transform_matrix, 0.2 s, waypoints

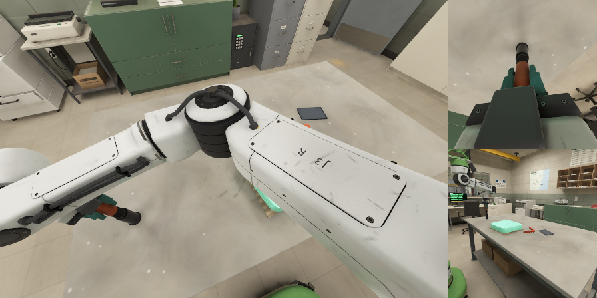R 719 453 933, 1 -1 -100, -72 69 -1, 30. Base. Head -20 56. Camera 509 171 1384, 52 -19 -83, -34 -94 0
matrix: -0.691 -0.722 0.012 0.719 -0.723 0.691 -0.008 0.453 -0.003 -0.014 -1.000 0.933; gripper: 0.030
base: 0.000 0.000 0.000
head: -0.347 0.979

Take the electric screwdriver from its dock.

matrix: -0.691 -0.722 0.014 0.719 -0.722 0.691 -0.007 0.453 -0.005 -0.015 -1.000 0.932; gripper: 0.001
